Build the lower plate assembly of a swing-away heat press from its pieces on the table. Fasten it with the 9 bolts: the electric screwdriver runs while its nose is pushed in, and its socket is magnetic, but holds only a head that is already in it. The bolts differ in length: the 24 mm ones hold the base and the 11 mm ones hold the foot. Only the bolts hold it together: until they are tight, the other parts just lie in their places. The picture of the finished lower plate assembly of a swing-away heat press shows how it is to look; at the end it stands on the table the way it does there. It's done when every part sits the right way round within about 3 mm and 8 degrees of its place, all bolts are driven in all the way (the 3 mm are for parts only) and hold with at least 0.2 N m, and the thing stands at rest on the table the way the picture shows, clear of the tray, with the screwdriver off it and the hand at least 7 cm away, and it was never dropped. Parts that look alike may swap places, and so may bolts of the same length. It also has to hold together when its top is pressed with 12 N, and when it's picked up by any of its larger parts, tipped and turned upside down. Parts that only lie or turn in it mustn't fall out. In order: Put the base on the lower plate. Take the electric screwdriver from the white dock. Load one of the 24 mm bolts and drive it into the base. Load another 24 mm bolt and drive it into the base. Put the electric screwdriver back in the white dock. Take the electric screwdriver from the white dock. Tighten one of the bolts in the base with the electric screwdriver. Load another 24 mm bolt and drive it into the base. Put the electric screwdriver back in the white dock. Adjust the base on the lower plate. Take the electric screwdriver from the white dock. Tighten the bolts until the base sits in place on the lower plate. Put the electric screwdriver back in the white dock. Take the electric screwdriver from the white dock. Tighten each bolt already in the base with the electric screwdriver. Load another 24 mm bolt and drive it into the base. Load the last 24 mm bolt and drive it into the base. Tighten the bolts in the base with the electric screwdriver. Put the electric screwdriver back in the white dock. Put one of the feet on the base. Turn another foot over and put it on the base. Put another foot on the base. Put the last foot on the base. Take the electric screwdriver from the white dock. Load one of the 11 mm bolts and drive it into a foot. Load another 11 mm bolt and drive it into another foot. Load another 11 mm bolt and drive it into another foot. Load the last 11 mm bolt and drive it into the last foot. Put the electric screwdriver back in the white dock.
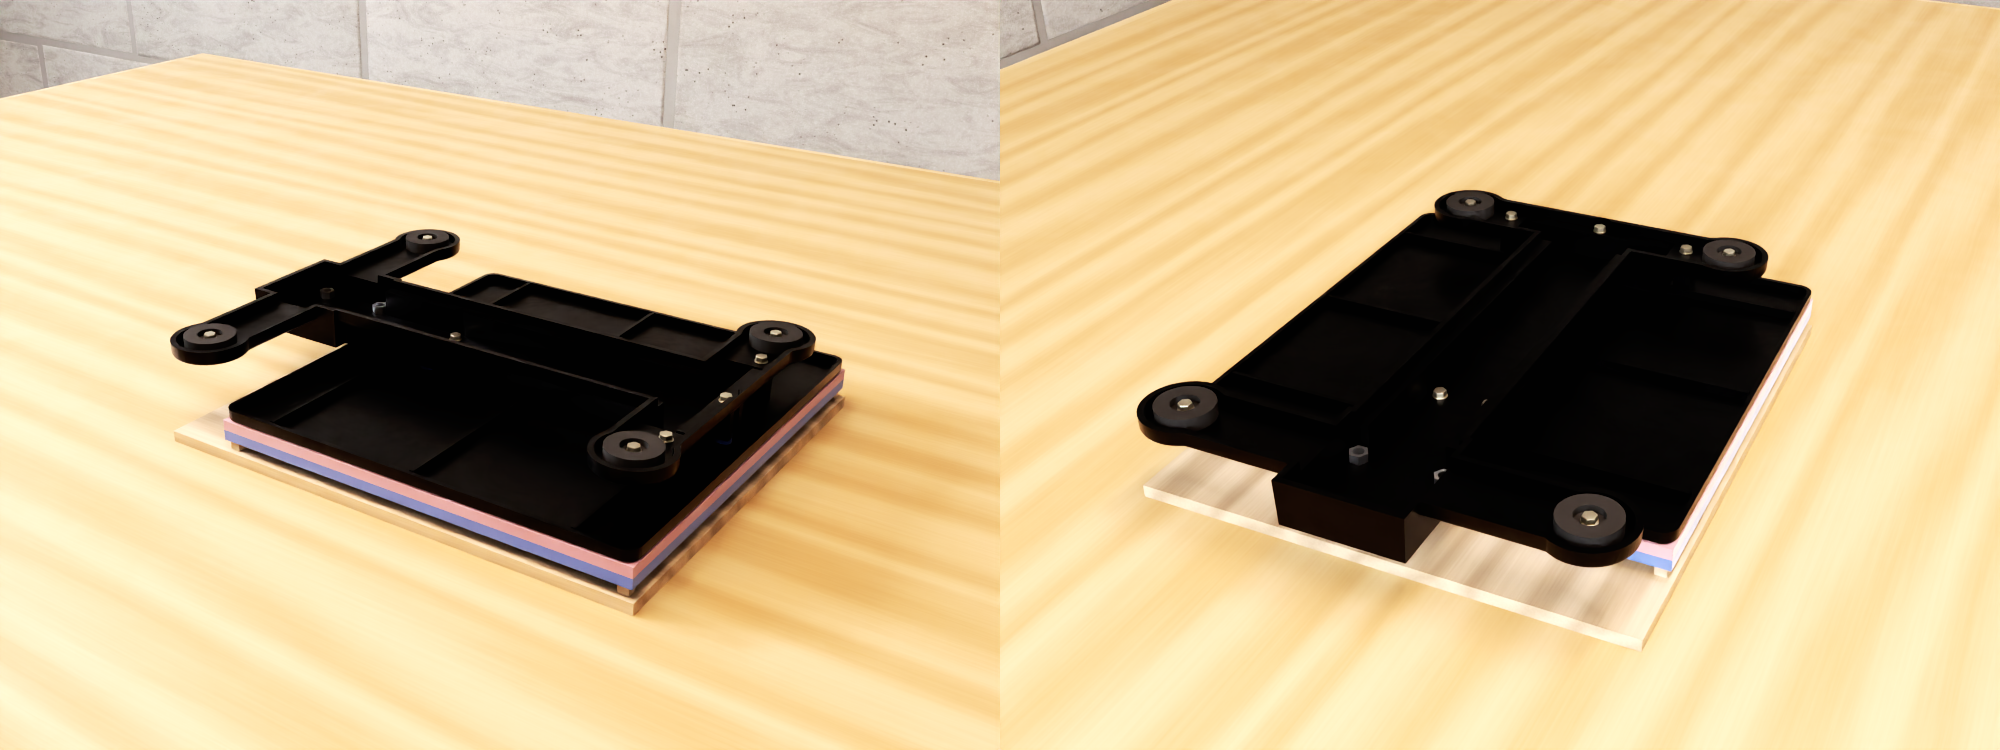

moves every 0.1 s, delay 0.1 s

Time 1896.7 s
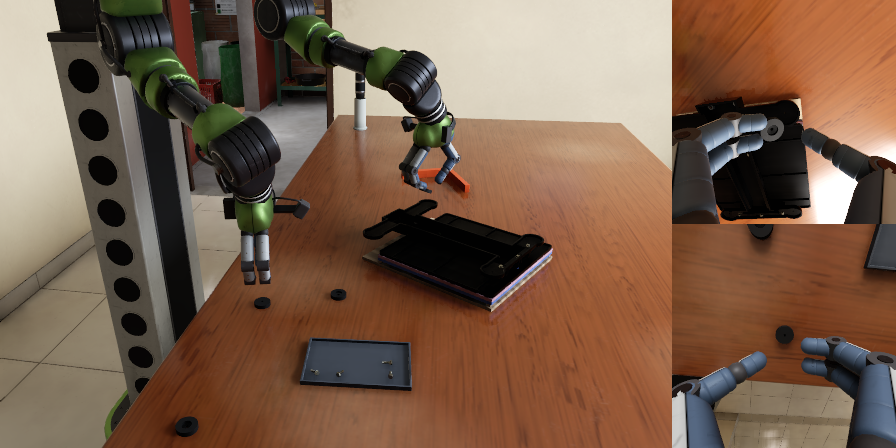C525 R465614447501600495507495400033t500474630i512525631m488524631e413529494 L544605521497600498583504556035t500526629i512475631m488473631e469524568

hold
Lm500502500
hold
Lm500501500
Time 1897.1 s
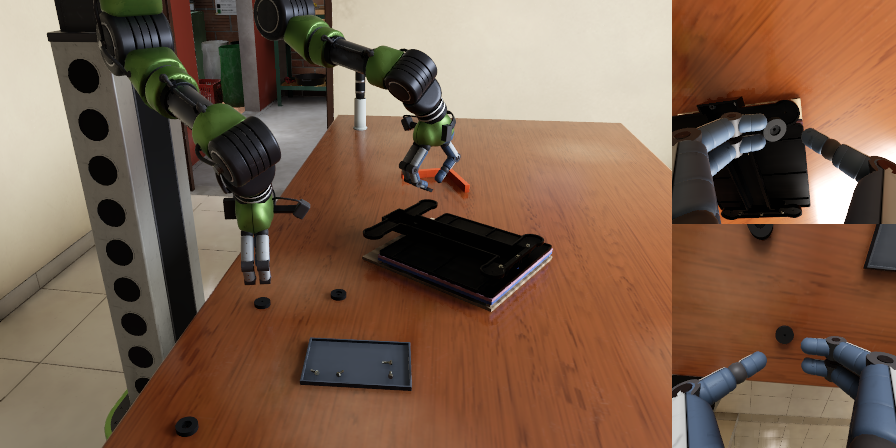C525 R465614447501600495507495400033t500474630i512525631m488524631e413529494 L544605521497600498583504556034t500526629i512475631m488475631e469524568

hold
hold
hold
hold
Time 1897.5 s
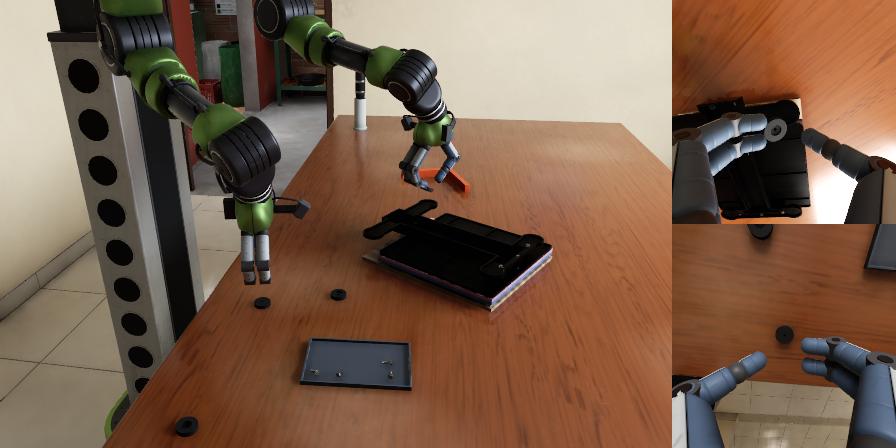C525 R465614447501600495507495400033t500474630i512525631m488524631e413529494 L544605521497600498583504556034t500526629i512475631m488475631e469524568

hold
hold
hold
hold
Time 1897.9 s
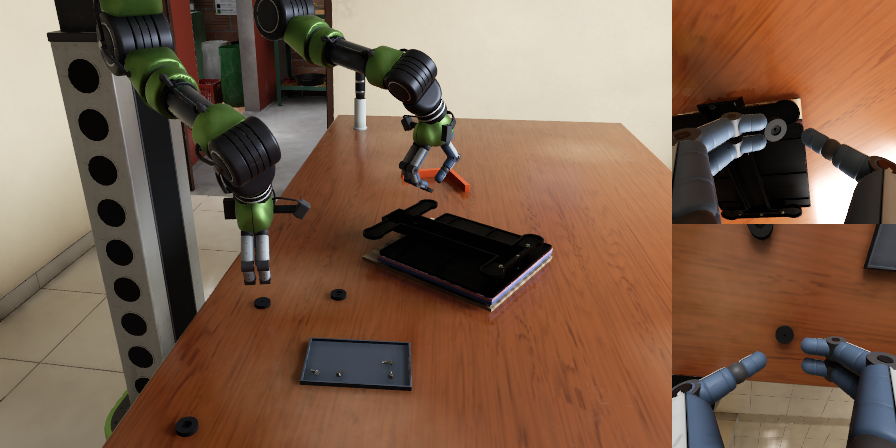C525 R465614447501600495507495400033t500474630i512525631m488524631e413529494 L544605521497600498583504556034t500526629i512475631m488475631e469524568

hold
hold
hold
hold
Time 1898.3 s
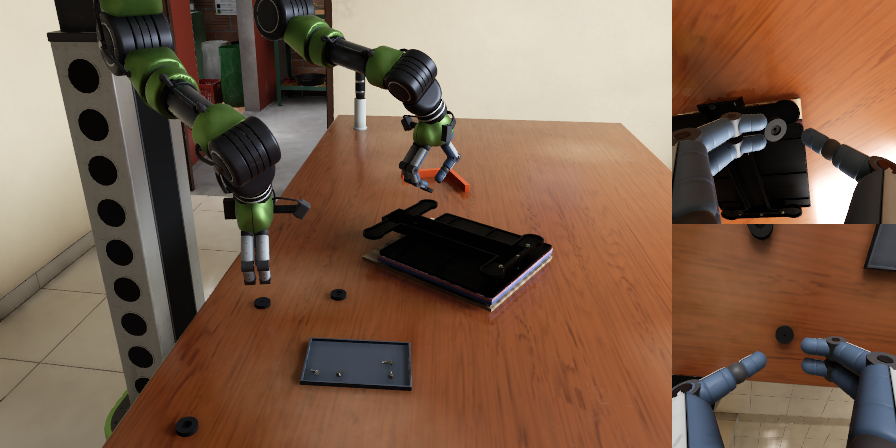C525 R465614447501600495507495400033t500474630i512525631m488524631e413529494 L544605521497600498583504556034t500526629i512475631m488475631e469524568

hold
hold
hold
Lm500499500
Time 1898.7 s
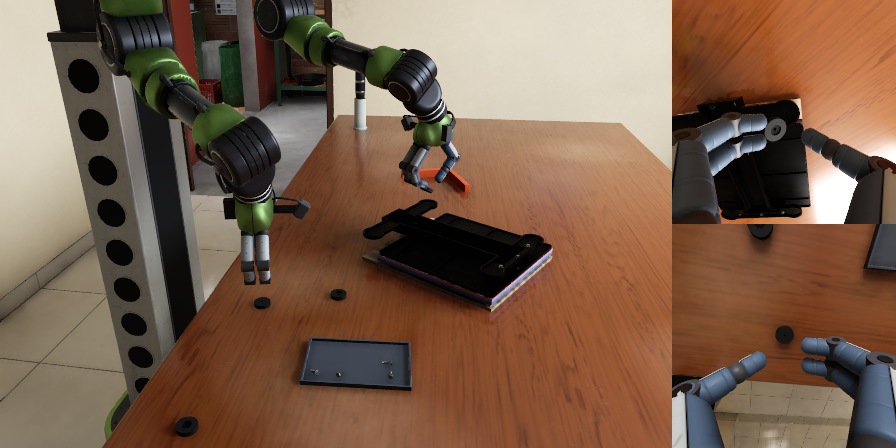C525 R465614447501600495507495400033t500474630i512525631m488524631e413529494 L544605521497600498583504556034t500526629i512475631m488475631e469524568

Lm500499499
hold
hold
hold
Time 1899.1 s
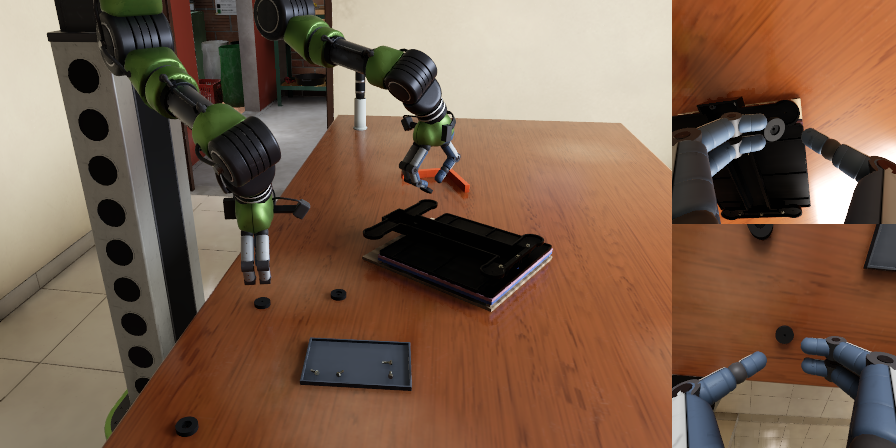C525 R465614447501600495507495400033t500474630i512525631m488524631e413529494 L544605521497600498583504556034t500526629i512475631m488475630e469524568

hold
Lm500500501
hold
Lm500501501
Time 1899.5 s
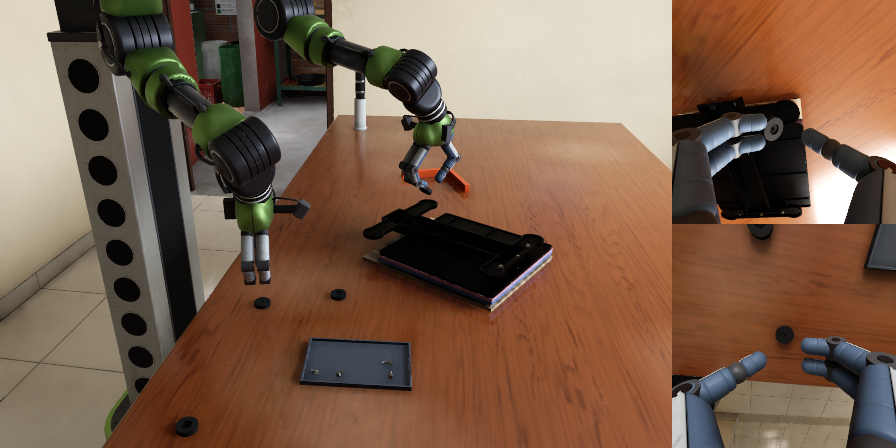C525 R465614447501600495507495400033t500474630i512525631m488524631e413529494 L544605521497600498583504556034t500526629i512475631m488474631e469524568

hold
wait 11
L499501501
L499504501
L499506501
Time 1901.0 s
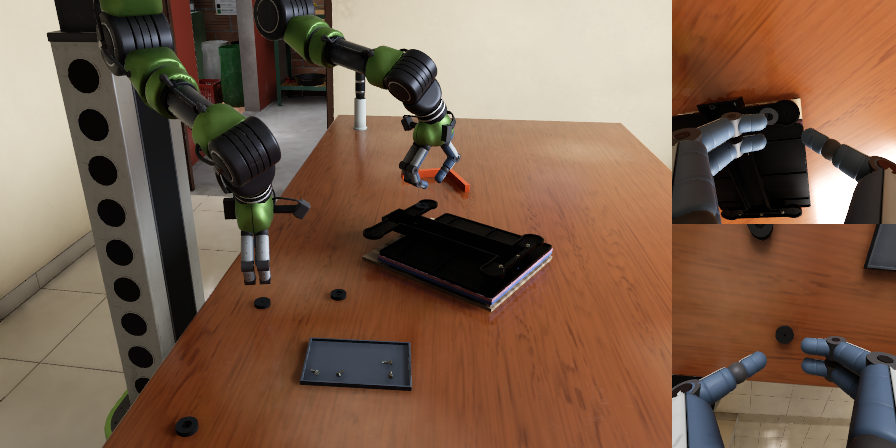C525 R465614447501600495507495400033t500474630i512525631m488524631e413529494 L544605521497600498583504556034t500526629i512475631m488475631e469524568

L500507501
L500507500
L499507501
L499507500
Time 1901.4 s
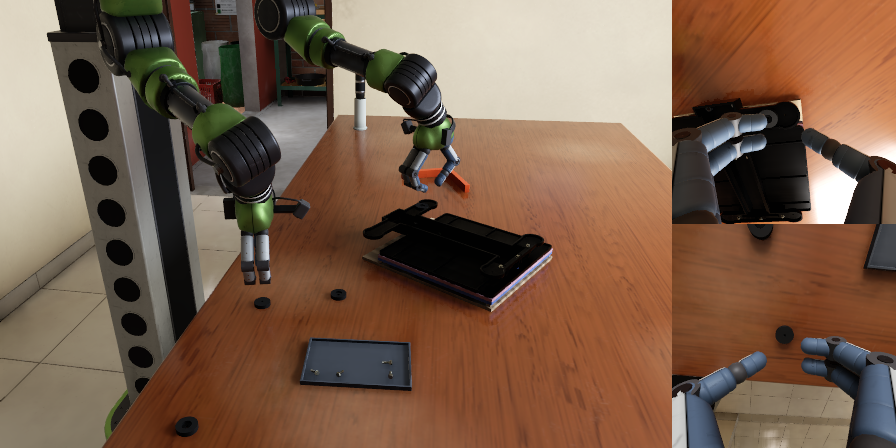C525 R465614447501600495507495400033t500474630i512525631m488524631e413529494 L544607521496600498583504556034t500526629i512475631m488475631e470524567

L499507501500500500500
L499508501
L499507501
L499507500
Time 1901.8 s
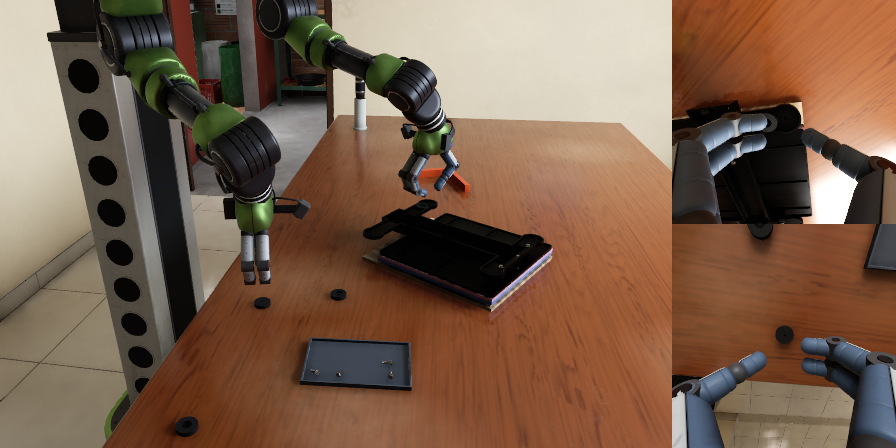C525 R465614447501600495507495400033t500474630i512525631m488524631e413529494 L544610521496600498583504556034t500526629i512475631m488475631e471524567

L499507500
L499506500
L499505501
L499504501
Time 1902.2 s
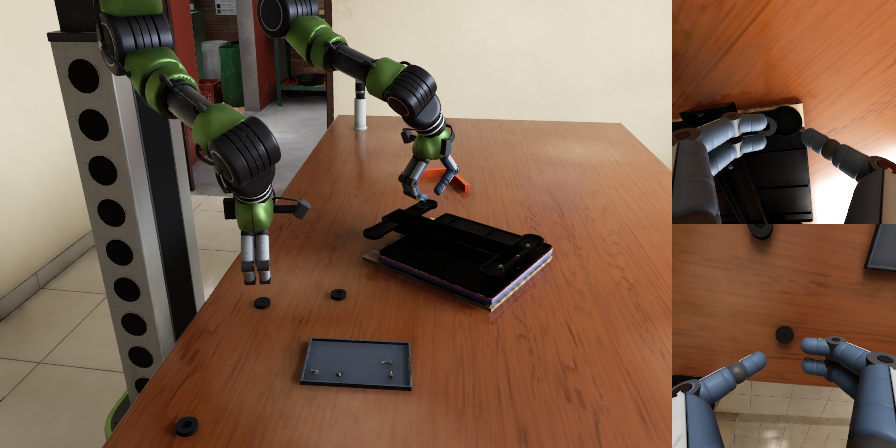C525 R465614447501600495507495400033t500474630i512525631m488524631e413529494 L544612521496600498583504556034t500526629i512475631m488475631e472523566

L500503501
L500503501
L499503501
hold
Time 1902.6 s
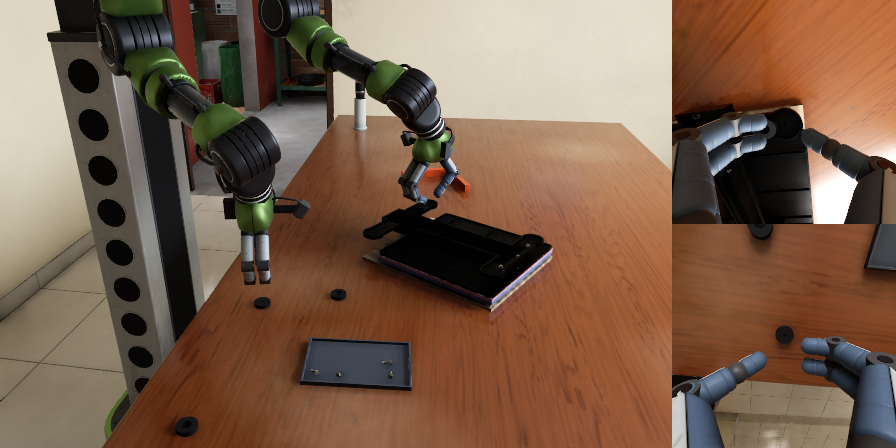C525 R465614447501600495507495400033t500474630i512525631m488524631e413529494 L544613521496600498583504556034t500526629i512475631m488475631e472523566

L499502501
L499502500
L499503500
hold
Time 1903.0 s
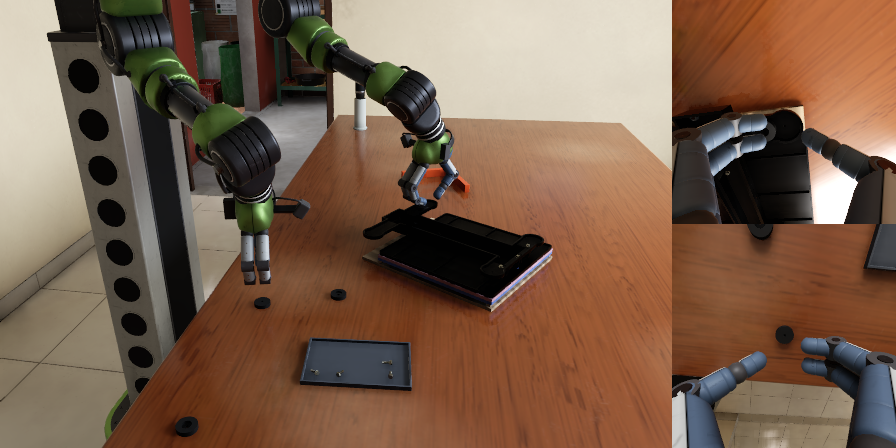C525 R465614447501600495507495400033t500474630i512525631m488524631e413529494 L544614521496600498583504556034t500526629i512475631m488475631e472523565

L499503501
L500502501
L499499501
Lm500499500
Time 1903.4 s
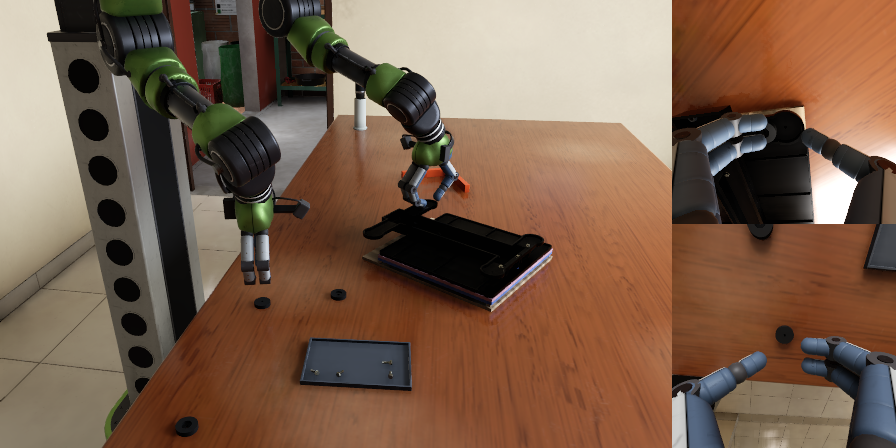C525 R465614447501600495507495400033t500474630i512525631m488524631e413529494 L544615521496600498583504556033t500526629i512475631m488475630e473522565

hold
hold
hold
hold
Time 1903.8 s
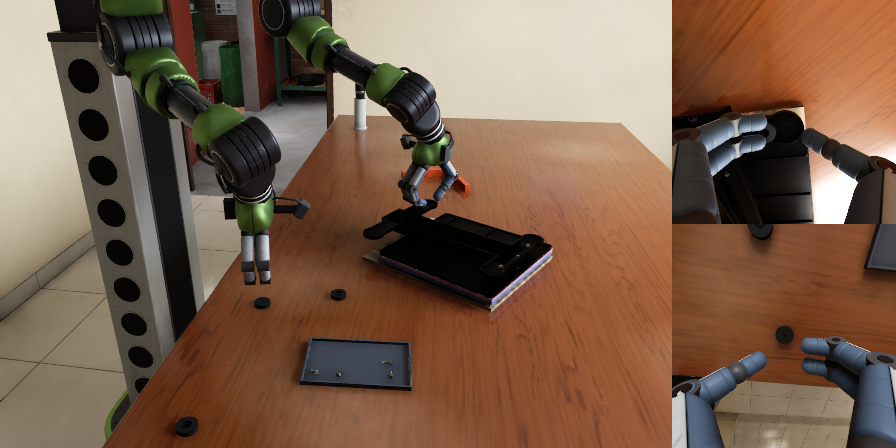C525 R465614447501600495507495400033t500474630i512525631m488524631e413529494 L544615521496600498583504556034t500526629i512475631m488475631e472523565

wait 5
Lt500501500i500499500
L500499501t500503500i500497500m500497500
L500498501t500501500i500499500m500499500
Lt500505500i500495500m500495500
hold
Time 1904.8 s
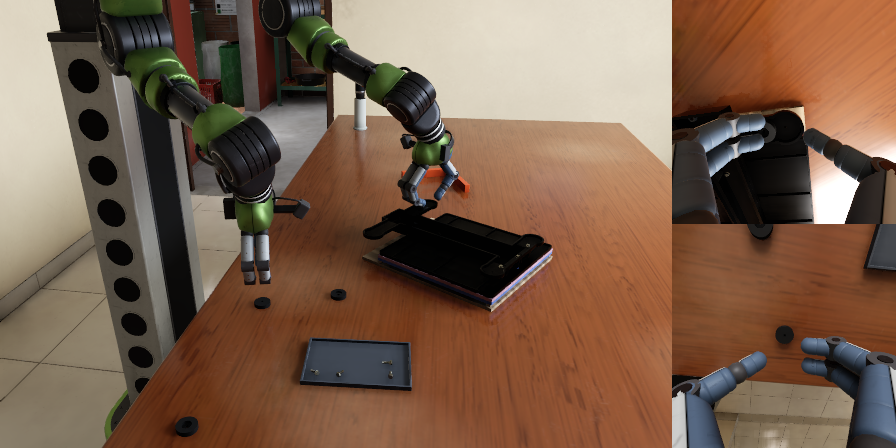C525 R465614447501600495507495400033t500474630i512525631m488524631e413529494 L544614521496600498583504556038t500528629i512473631m488473631e472523565

Li500496500
Lt500501500i500499500m500499500
L499498501t500504503i500496503m500496503
L499497501t500502501i500498500m500499500
L499496501t500506506i500494506m500494506
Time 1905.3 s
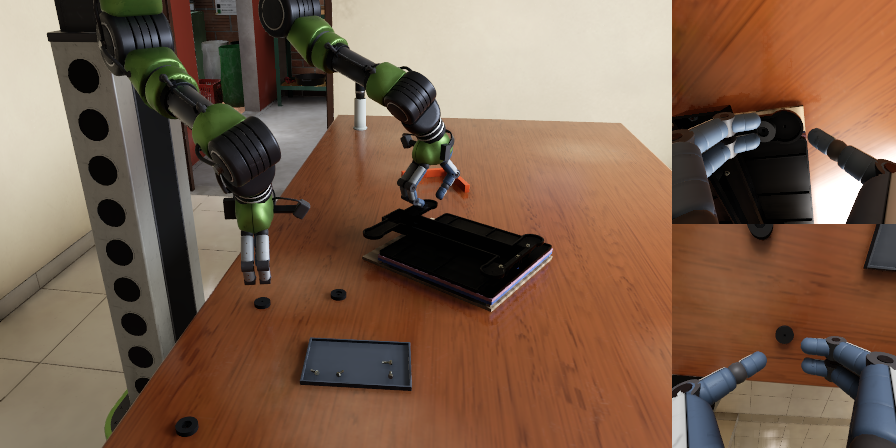C525 R465614447501600495507495400033t500474630i512525631m488524631e413529494 L544614521496600498583504556048t500533631i512468632m488468632e472523565

L499495501t500503504i500497503m500497503
L500494500t500506509i500494508m500494508
L500494500t500503505i500497504m500497505
L499494500t500506508i500494509m500494509
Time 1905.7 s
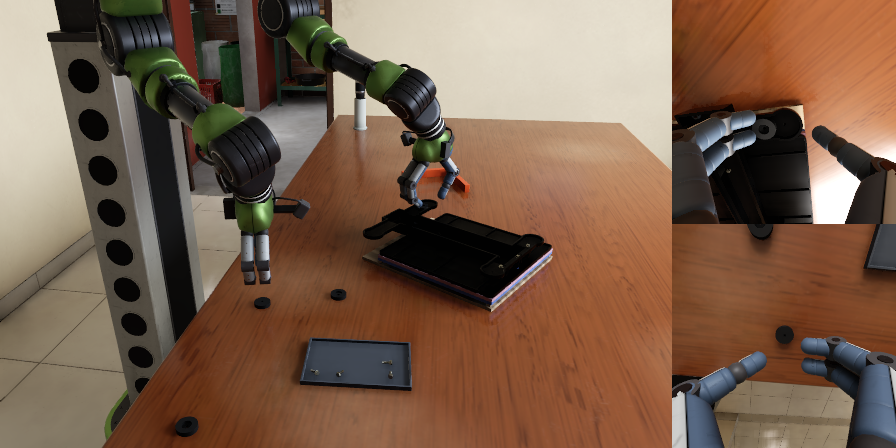C525 R465614447501600495507495400033t500474630i512525631m488524631e413529494 L544613521496600498583504556060t500539638i512462638m488462638e472523566

L499494501t500503504i500497504m500497504
L499494501t500506505i500494505m500494505
L499494501i500496503
L499494501
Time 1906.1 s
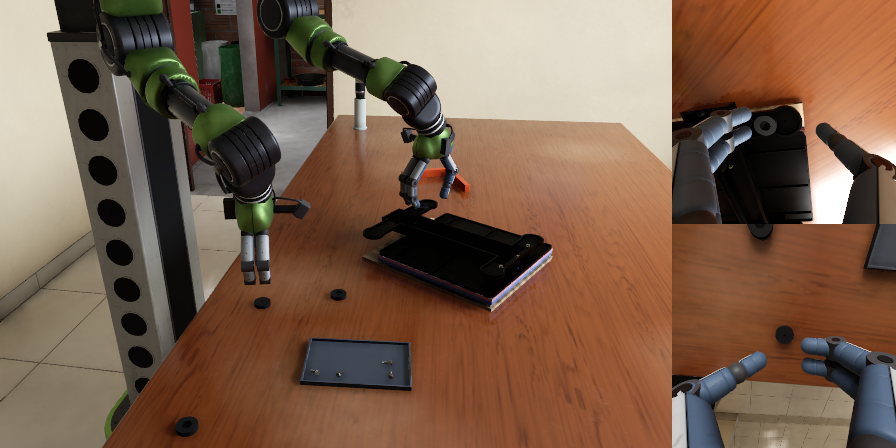C525 R465614447501600495507495400033t500474630i512525631m488524631e413529494 L544611521496600498583504556074t500546645i512455645m488455646e471523566

L499493501
L499490500
L499486501t500499500i500501500m500501500
L499483501t500495496i500505497m500505496
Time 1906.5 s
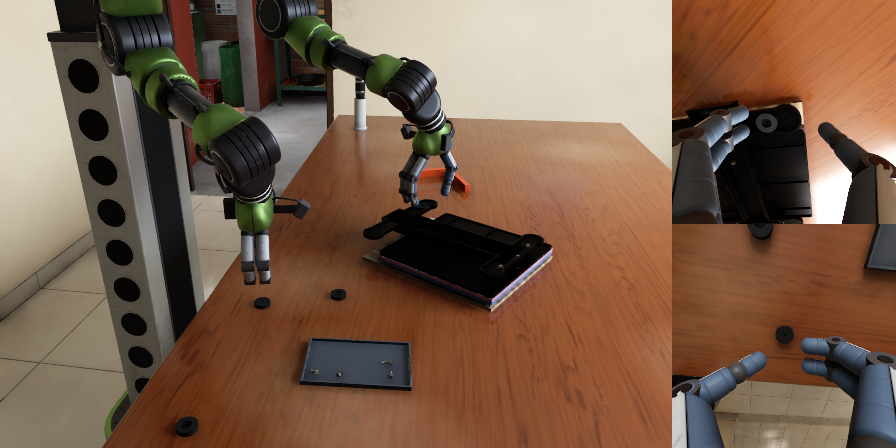C525 R465614447501600495507495400033t500474630i512525631m488524631e413529494 L544608521496600498583504556076t500547645i512454647m488454646e470524567

L500481501t500494495i500506496m500506495
L500484501t500487485i500513485m500513485
L499488501t500488487i500512486m500512487
Lt500490491i500510490m500510491
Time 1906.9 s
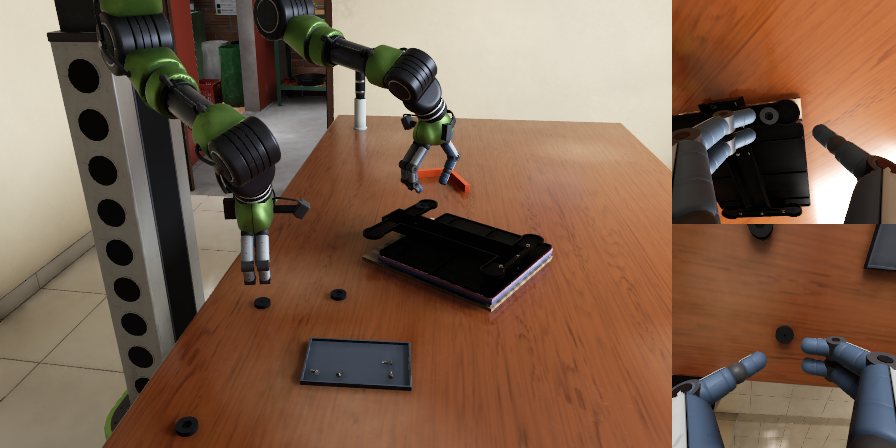C525 R465614447501600495507495400033t500474630i512525631m488524631e413529494 L544603521496600498583504556049t500534633i512468634m488468634e469524568

Lt500499499i500499500m500499500
Lt500494497i500504498m500505498
Lt500498499i500502499m500502499
Lt500497499i500502498m500502499
Li500501500m500501500
Lt500497499i500502499m500502499
Lt500495498i500504499m500504499
Lt500494498i500505499m500505499
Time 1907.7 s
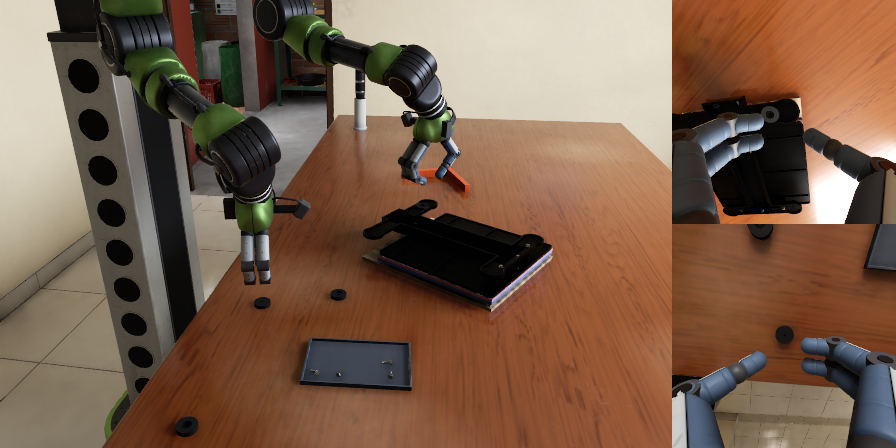C525 R465614447501600495507495400033t500474630i512525631m488524631e413529494 L544602521496600498583504556036t500527629i512473630m488474630e469525568

Lt500495498m500504499
Lt500502502i500500501m500499501
Lt500504502
hold
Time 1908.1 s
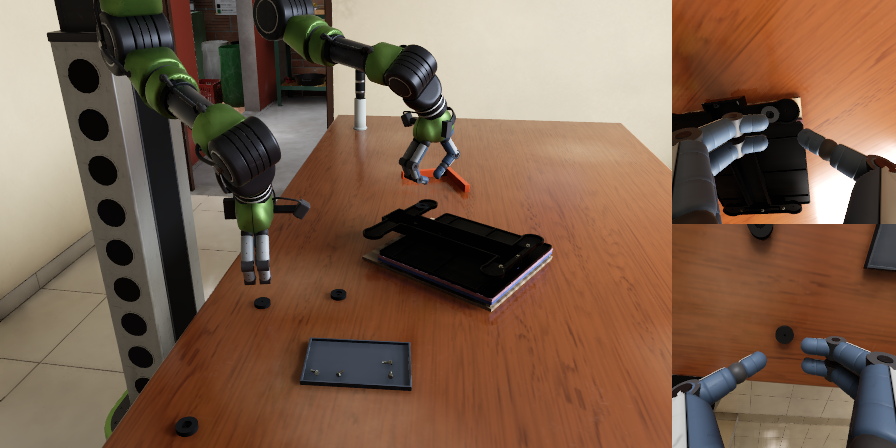C525 R465614447501600495507495400033t500474630i512525631m488524631e413529494 L544602521496600498583504556031t500524629i512476630m488476630e469525568

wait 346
L499500500500499500500
L498502499500497500500
L497505497500495500500
L495509495500492500500
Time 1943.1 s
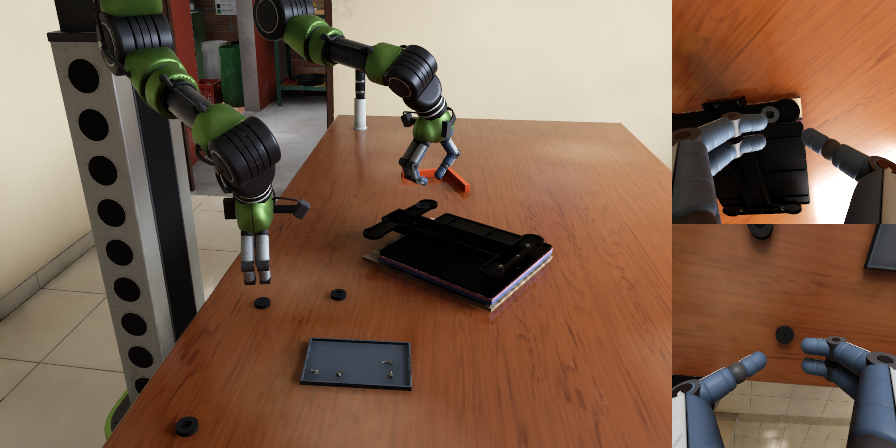C525 R465614447501600495507495400033t500474630i512525631m488524631e413529494 L544603521496600498582504557034t500526629i512476631m488475631e469524568

L494512494500490500500
L492514493500488500500
L492514492500489500500
L493513493500490500500
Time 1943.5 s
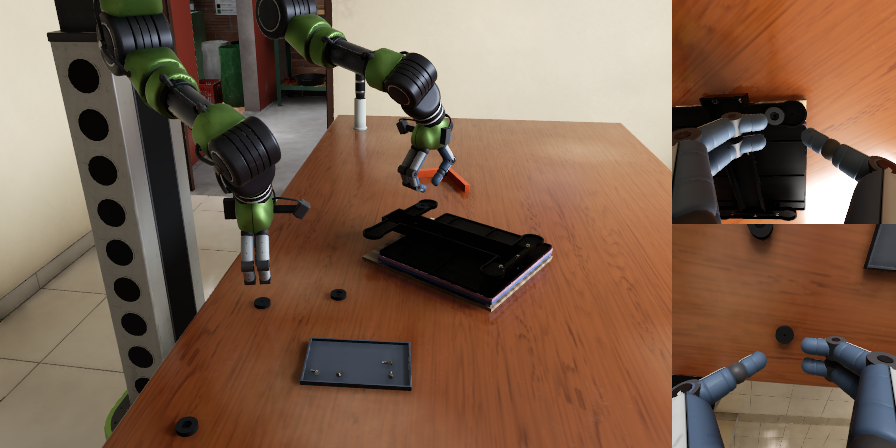C525 R465614447501600495507495400033t500474630i512525631m488524631e413529494 L542607519497600498575504566034t500526629i512476631m488475631e471523565

L494510495500492500500
L496506497500494500500
hold
L498501500
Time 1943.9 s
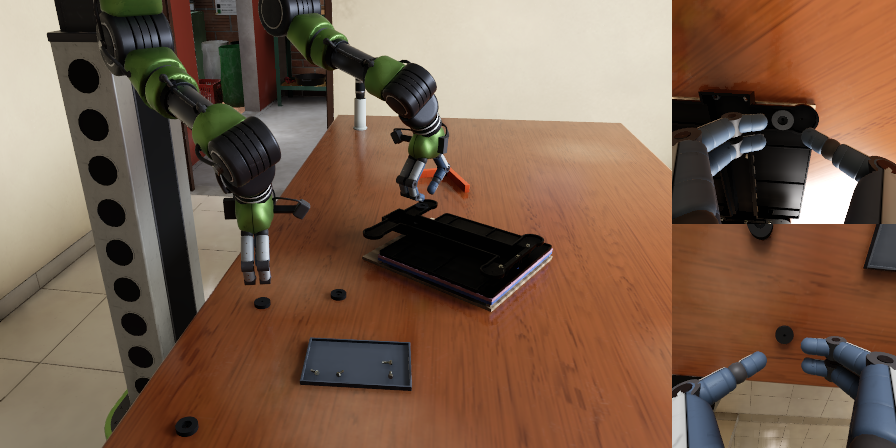C525 R465614447501600495507495400033t500474630i512525631m488524631e413529494 L540610517497600498570504572034t500526629i512476631m488475631e473522562

L499500500
hold
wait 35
L499500501
L499503501
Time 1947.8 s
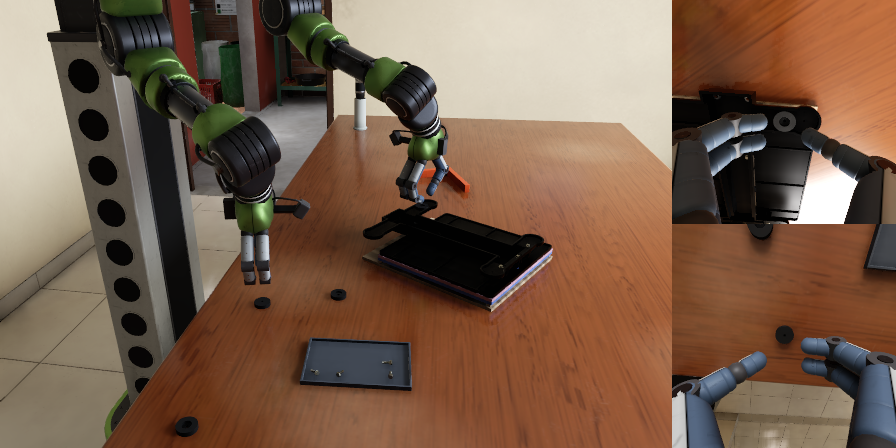C525 R465614447501600495507495400033t500474630i512525631m488524631e413529494 L540610517497600498569504572034t500526629i512476631m488475631e473521562

L499505501
L499507501
L499507500
L499507500
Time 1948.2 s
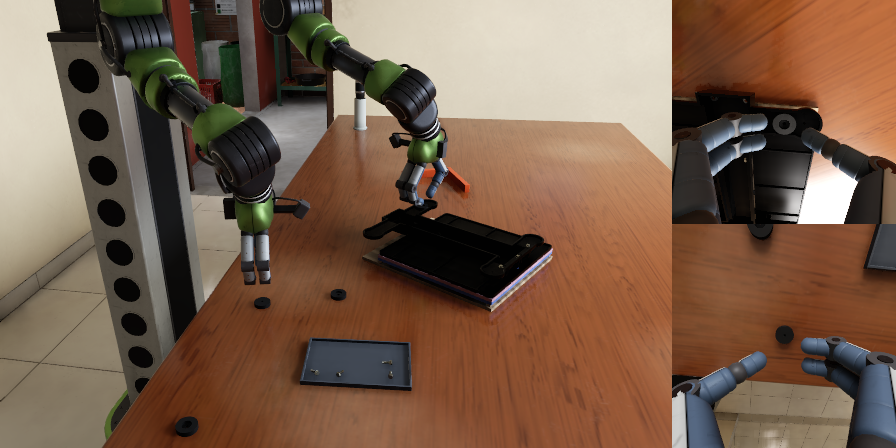C525 R465614447501600495507495400033t500474630i512525631m488524631e413529494 L540612517497600498569504572034t500526629i512476631m488475631e474521561

L500506501
L500504501
L500503502
L499502501
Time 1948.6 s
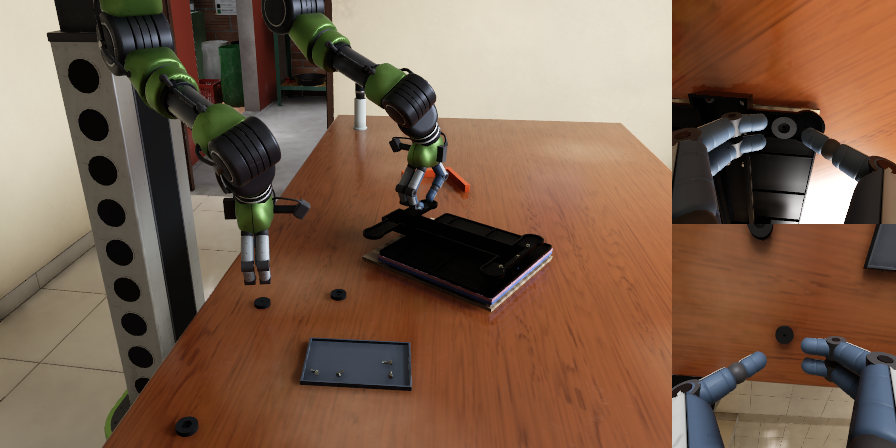C525 R465614447501600495507495400033t500474630i512525631m488524631e413529494 L540614517497600498569504572034t500526629i512476631m488475631e475520560

L499502501
L499502501
L499502500
hold
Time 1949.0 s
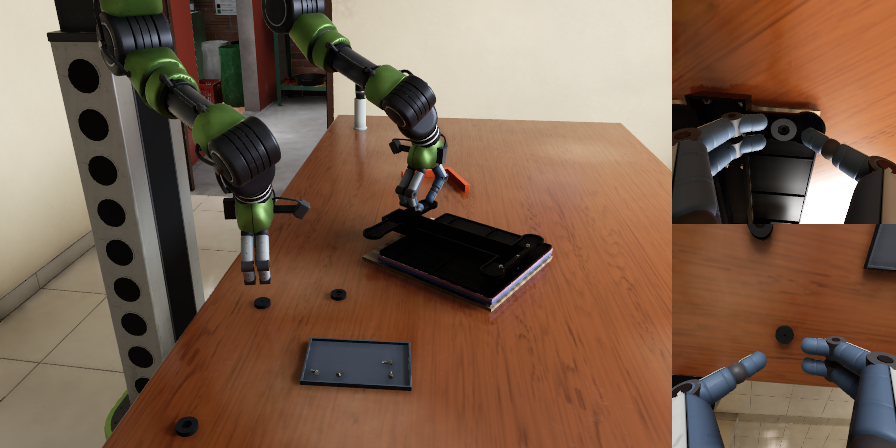C525 R465614447501600495507495400033t500474630i512525631m488524631e413529494 L540615517497600498569504572034t500526629i512476631m488475631e475520560

hold
L499499501
Li500499500
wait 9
Lt500499500i500501500m500501500
Lt500497499i500503499m500503499
Lt500495498i500504499m500504499
Lt500494498i500504499m500504499
Lt500495498i500504499m500504499
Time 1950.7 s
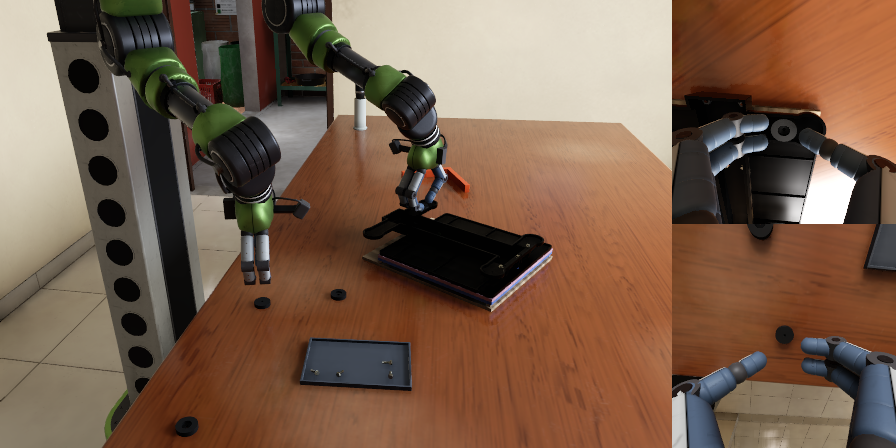C525 R465614447501600495507495400033t500474630i512525631m488524631e413529494 L540615517497600498569504572028t500522628i512477630m488478630e475520560

Lt500496499i500504499m500504499
Lt500497499i500504499
Lt500497500m500503500
Li500502500
Lt500498500i500502500m500503500
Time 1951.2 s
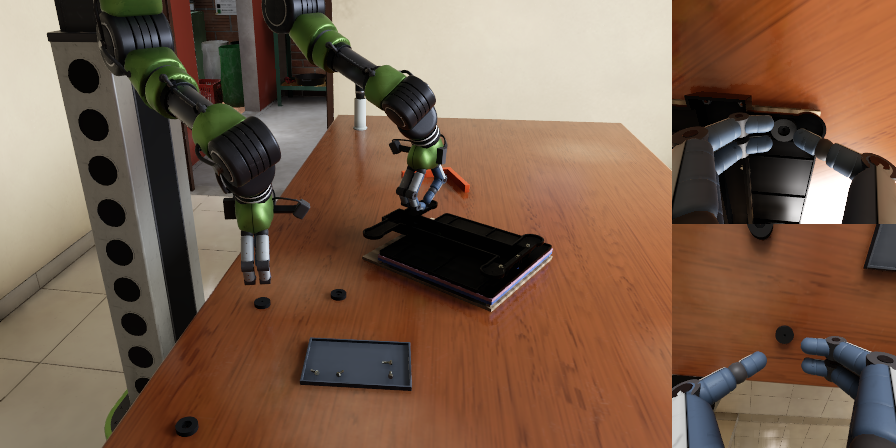C525 R465614447501600495507495400033t500474630i512525631m488524631e413529494 L540615517497600498569504572016t500516627i512483629m488483629e475520560

Lt500498500i500503500
Lt500498500m500503500
Lt500498500i500502500
Lt500503503i500498502m500498502
L500499501
hold
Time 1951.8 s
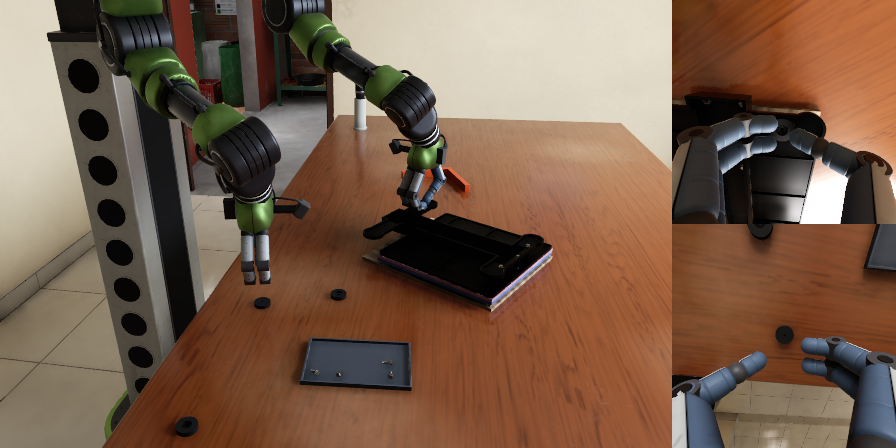C525 R465614447501600495507495400033t500474630i512525631m488524631e413529494 L540615517497600498569504572013t500516628i512485630m488485630e475520560

L501499503
L502499504m500498501
L503500505
L504500506
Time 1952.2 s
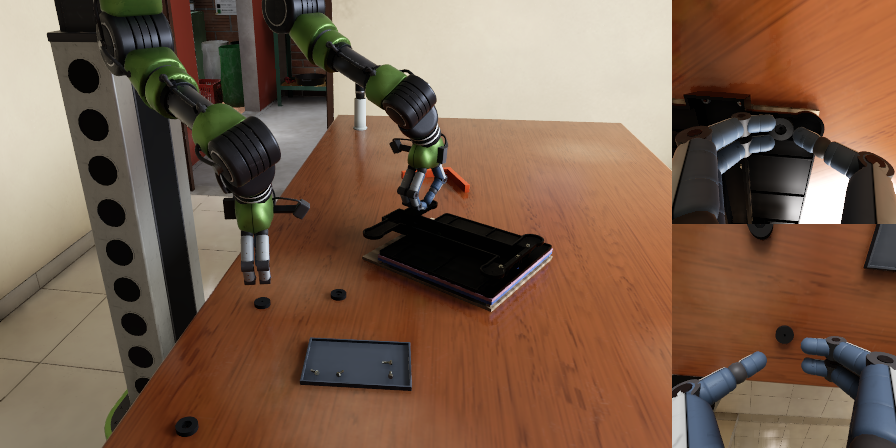C525 R465614447501600495507495400033t500474630i512525631m488524631e413529494 L541615517497600498569504572017t500518630i512483631m488483631e475520561

L504500506
L504500506
L504500506
L504500506
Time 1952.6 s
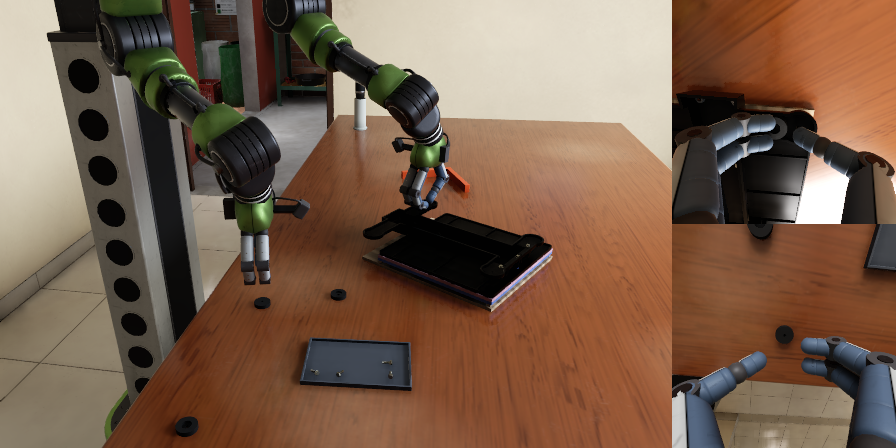C525 R465614447501600495507495400033t500474630i512525631m488524631e413529494 L542615519497600498569504572018t500518630i512483631m488482631e476520561

L504500506
L504500506m500501500
L504500506
L503500505m500502500
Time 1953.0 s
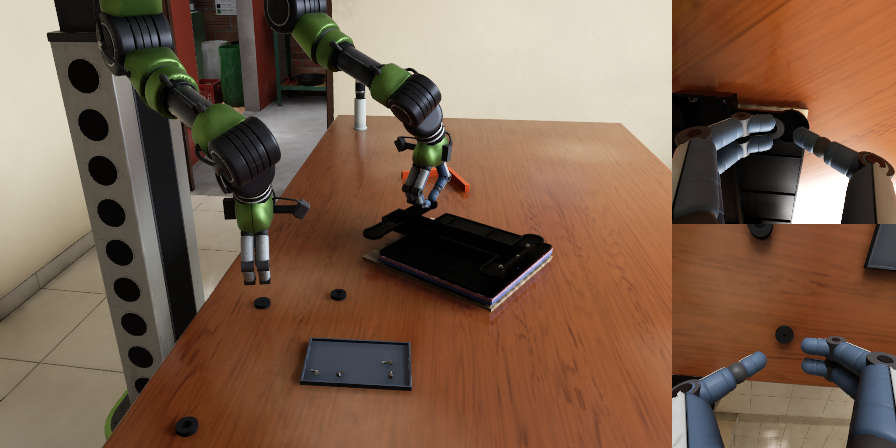C525 R465614447501600495507495400033t500474630i512525631m488524631e413529494 L544615520497600498569504572018t500518630i512483631m488482631e476520562

L502500504
hold
hold
Lt500502501
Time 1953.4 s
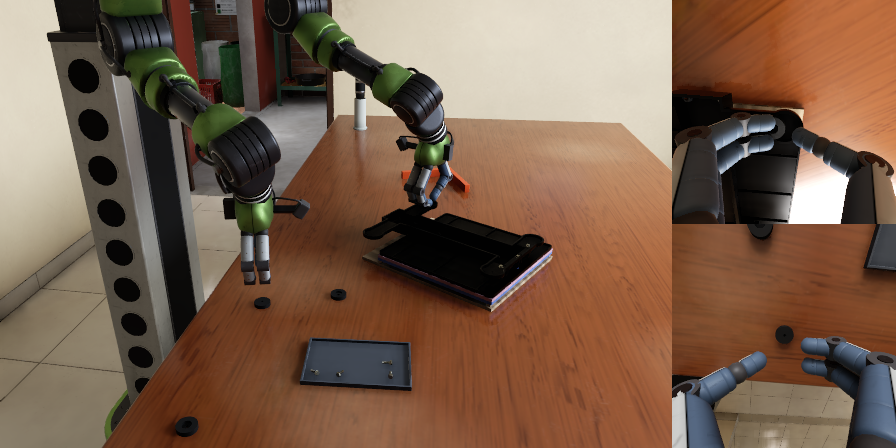C525 R465614447501600495507495400033t500474630i512525631m488524631e413529494 L544615521497600498569504572016t500516629i512483631m488483631e476520562

hold
hold
Lt500503501
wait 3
Lt500504502
hold
Lt500505502i500499500m500499500
hold
L500500501499500500500t500508502i500498500m500497500
L500500501i500498500
hold
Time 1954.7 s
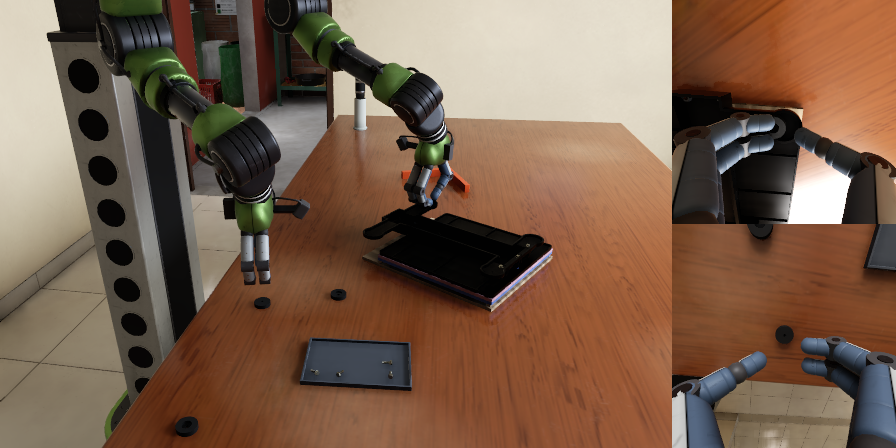C525 R465614447501600495507495400033t500474630i512525631m488524631e413529494 L544614521497600498569504572022t500521630i512482631m488482631e476520562

L499499501t500501500
Lt500499499i500497500m500497500
L499498501t500498499
L499496501t500501499i500496500m500495500
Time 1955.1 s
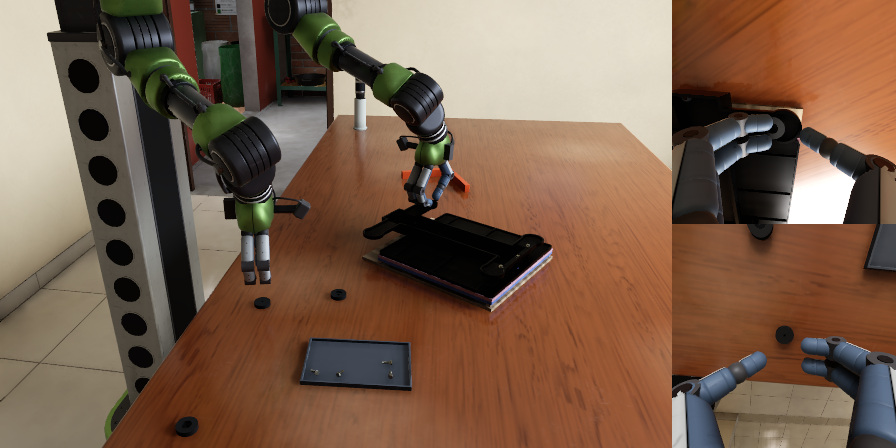C525 R465614447501600495507495400033t500474630i512525631m488524631e413529494 L544615521497600497569504572027t500524630i512480631m488480631e476521562

L499493501i500497500m500497500
L499488501t500503500i500497500m500497500
L499482501
L500478501
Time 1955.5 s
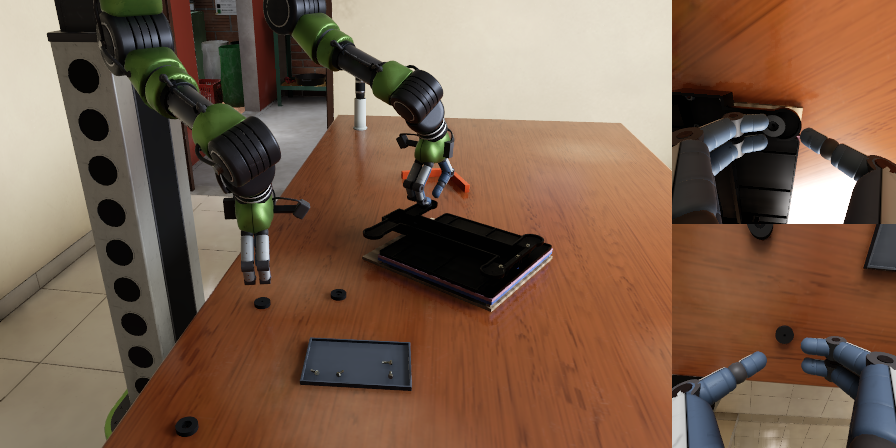C525 R465614447501600495507495400033t500474630i512525631m488524631e413529494 L544612521497600497569504572032t500525630i512476631m488476631e474521564

L500476501
L499480501
L499487501
hold
